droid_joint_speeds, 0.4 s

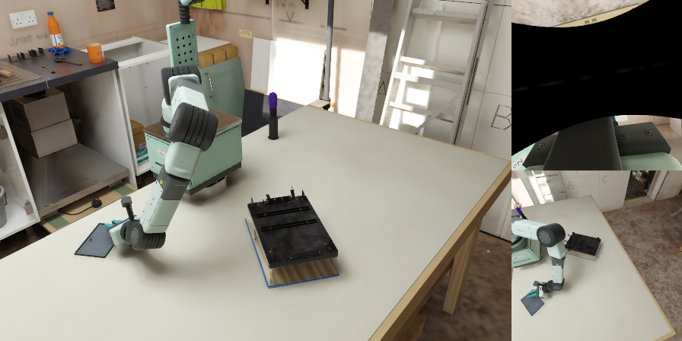R joints 33 82 -28 103 -22 53 -25, 7 -361 30, -94 5 -34, -5 -100 0, 12. Camera 1074 -875 838, -59 64 -50, 75 66 -3

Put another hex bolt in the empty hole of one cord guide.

[0.01, 0.04, 0.01, -0.04, 0.01, 0.00, 0.01, 0.87]
